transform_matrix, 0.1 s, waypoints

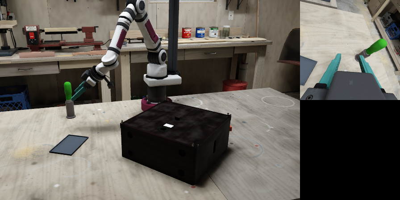R 126 -420 160, -40 -63 -67, -91 28 29, 48. Camera 1333 -389 553, -91 24 -34, 26 97 0
matrix: -0.006 -0.915 -0.404 0.126 -0.725 0.283 -0.628 -0.420 0.688 0.289 -0.665 0.160; gripper: 0.048

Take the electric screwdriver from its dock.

matrix: -0.363 -0.801 -0.476 0.059 -0.601 0.591 -0.537 -0.431 0.712 0.091 -0.696 0.140
